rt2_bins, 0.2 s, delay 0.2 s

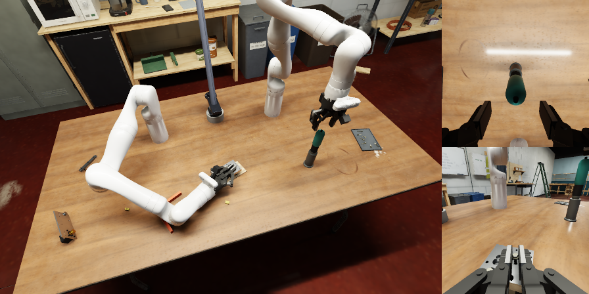R 421 -30 64, -55 82 -13, 83 56 0, 8. L 459 346 262, 0 0 -100, 0 -100 0, 65. Camera 1001 -186 923, -64 13 -76, 26 96 -5

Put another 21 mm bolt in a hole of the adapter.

0 128 128 128 128 128 128 186 128 128 128 128 128 128 61
